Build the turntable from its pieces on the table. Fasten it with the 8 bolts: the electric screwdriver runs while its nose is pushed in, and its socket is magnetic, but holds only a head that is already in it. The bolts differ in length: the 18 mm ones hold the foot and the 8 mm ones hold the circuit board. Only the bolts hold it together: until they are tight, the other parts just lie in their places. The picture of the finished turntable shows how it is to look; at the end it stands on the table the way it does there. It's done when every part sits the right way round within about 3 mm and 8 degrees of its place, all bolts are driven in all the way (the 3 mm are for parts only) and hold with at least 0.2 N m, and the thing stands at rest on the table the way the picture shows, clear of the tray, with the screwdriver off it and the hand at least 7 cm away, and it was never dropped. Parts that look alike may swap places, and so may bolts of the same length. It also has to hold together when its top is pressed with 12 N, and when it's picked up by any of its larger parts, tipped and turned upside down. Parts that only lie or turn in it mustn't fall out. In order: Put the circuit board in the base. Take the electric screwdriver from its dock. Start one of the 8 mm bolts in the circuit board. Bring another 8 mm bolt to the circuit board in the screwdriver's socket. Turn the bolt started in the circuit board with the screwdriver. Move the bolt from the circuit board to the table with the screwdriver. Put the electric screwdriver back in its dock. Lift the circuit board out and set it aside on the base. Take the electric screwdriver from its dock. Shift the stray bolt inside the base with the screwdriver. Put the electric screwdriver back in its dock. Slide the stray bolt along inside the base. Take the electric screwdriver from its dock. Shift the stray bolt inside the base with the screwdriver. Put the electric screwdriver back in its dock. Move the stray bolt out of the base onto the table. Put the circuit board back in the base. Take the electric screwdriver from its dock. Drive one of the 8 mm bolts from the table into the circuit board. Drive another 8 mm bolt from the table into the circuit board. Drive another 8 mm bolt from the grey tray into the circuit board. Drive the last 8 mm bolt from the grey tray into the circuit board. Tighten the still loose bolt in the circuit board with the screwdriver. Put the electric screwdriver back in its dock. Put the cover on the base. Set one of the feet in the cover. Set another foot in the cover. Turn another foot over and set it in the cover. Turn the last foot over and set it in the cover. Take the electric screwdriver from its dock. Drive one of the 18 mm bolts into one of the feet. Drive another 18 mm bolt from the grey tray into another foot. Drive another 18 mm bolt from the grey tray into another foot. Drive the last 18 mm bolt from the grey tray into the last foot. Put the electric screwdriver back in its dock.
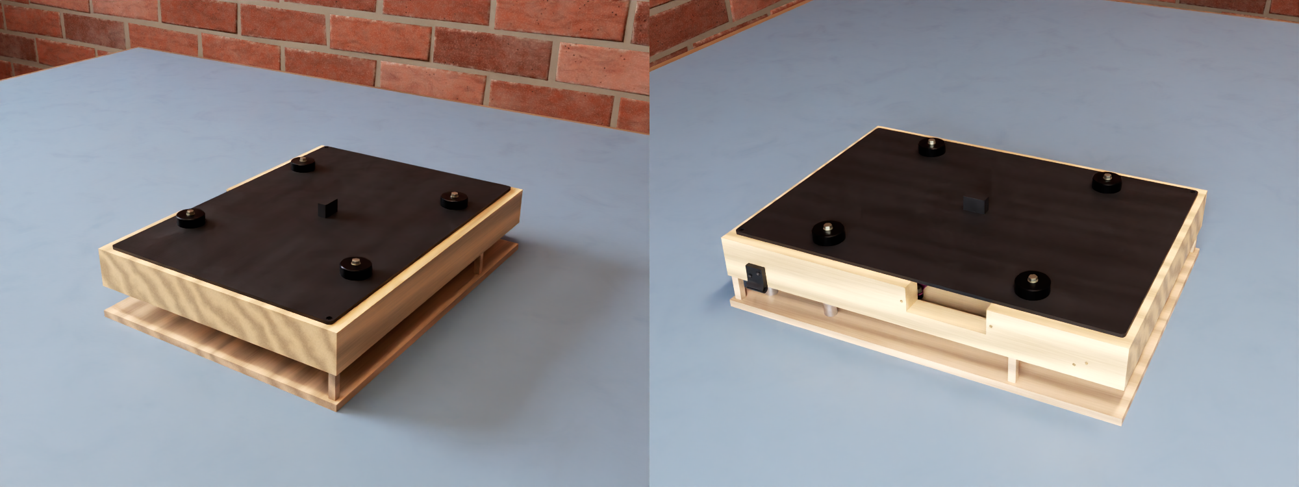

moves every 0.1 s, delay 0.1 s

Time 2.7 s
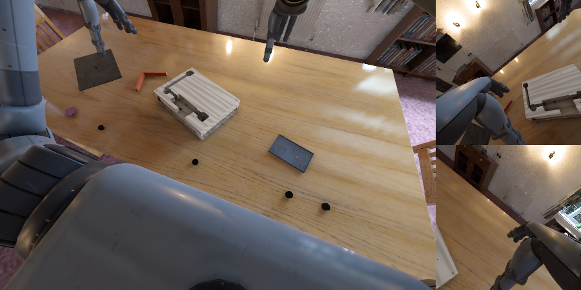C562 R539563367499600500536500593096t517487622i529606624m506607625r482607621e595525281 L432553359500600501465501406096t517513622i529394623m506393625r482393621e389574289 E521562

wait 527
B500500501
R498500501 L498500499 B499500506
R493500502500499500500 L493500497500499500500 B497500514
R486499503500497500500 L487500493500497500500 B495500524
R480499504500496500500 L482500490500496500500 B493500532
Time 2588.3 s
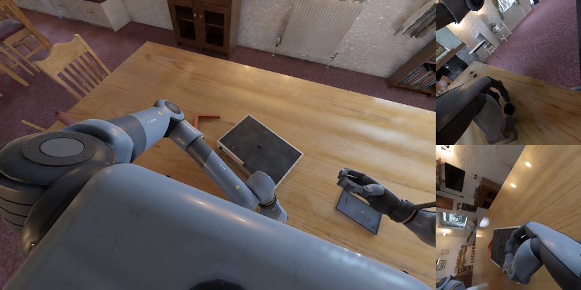C562 R595613281404494528520559579000t517539608i524550609m506544572r487541564e585595172 L548660252503600498429504571016t518476608i526432609m506456575r487459566e460589319 E521562

hold
Li500504500
Lt500498500
Lt501502500i500501499m500500499
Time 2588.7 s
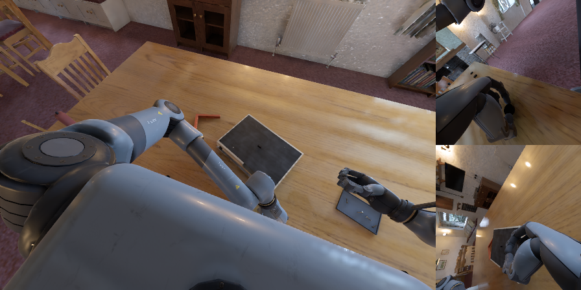C562 R595613281404494528520559579000t517539608i524550609m506544572r487541564e585595172 L548660251503600497429504571010t517472608i525436609m506456575r487459566e460589319 E521562

Li500501499m500500498r500500499
Lt501500499i500503499m500500497r500500498
hold
L500498500t500499500i500502500r500500498
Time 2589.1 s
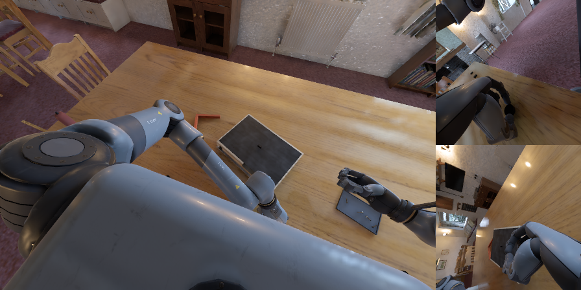C562 R595613281404494528520559579000t517539608i524550609m506544572r487541564e585595172 L548660251503600497429504571010t518473607i525438609m506456572r487459564e460589319 E521562

L500495500m500500499
L501488499t500499500
L501482499t500498500i500501500
L500482499
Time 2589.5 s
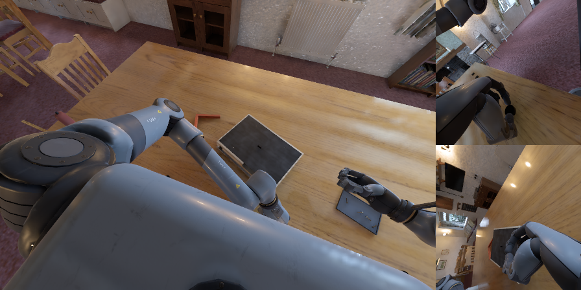C562 R595613281404494528520559579000t517539608i524550609m506544572r487541564e585595172 L548655251503600497429504571009t518472608i525438609m506456571r487459563e460587320 E521562

L500487500i500502499
L500493500
Lt500498499
hold
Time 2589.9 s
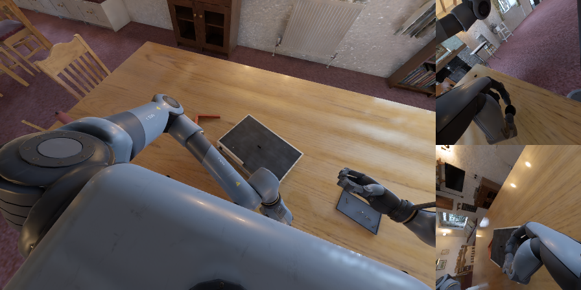C562 R595613281404494528520559579000t517539608i524550609m506544572r487541564e585595172 L548652251503600497429504571009t518472608i525438609m506456571r487459563e460586321 E521562

hold
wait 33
L500499500
L500495501
L500489501
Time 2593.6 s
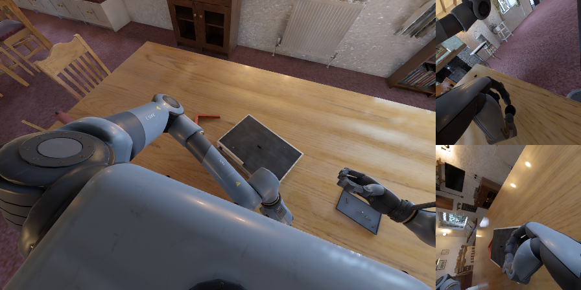C562 R595613281404494528520559579000t517539608i524550609m506544572r487541564e585595172 L548651251503600497429504571009t517472608i525438609m506456571r487459563e460586322 E521562

L499480500
L499472500
L499467503500499500500
L497467507500498500500
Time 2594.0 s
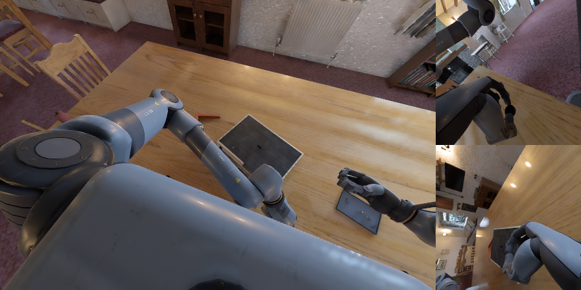C562 R595613281404494528520559579000t517539608i524550609m506544572r487541564e585595172 L548641251504600497429504570009t517472608i525438609m506456571r487459563e460581325 E521562

L493475517500495500500
L488487527500491500500
L485497537500487500500
L483503543500485501500
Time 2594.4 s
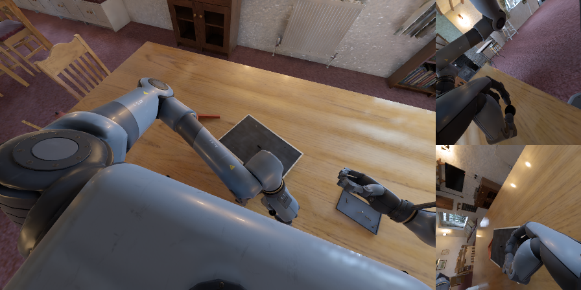C562 R595613281404494528520559579000t517539608i524550609m506544572r487541564e585595172 L544632261504600498422505562009t517472608i525438609m506456571r487459563e448576328 E521562

L482504547500485500500
L481503547500485500500
L481503547500485500500
L481503546500485500500
